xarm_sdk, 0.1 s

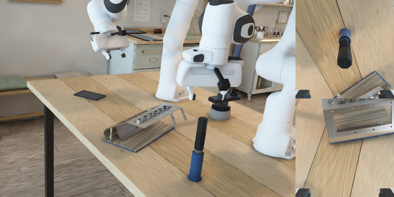R 474 -248 279, -15 61 -78, 97 25 1, 80. L 506 396 291, -1 -2 -100, 95 -32 0, 80. Camera 1229 1119 595, -54 -78 -31, -83 55 8
right.set_servo_cartesian([473.8, -248.4, 279.4, 179.5, -38.9, 105.1])
right.set_gripper_position(850)
left.set_servo_cartesian([505.7, 395.7, 290.8, -180.0, 1.4, 71.4])
left.set_gripper_position(849)

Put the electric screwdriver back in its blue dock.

finish()
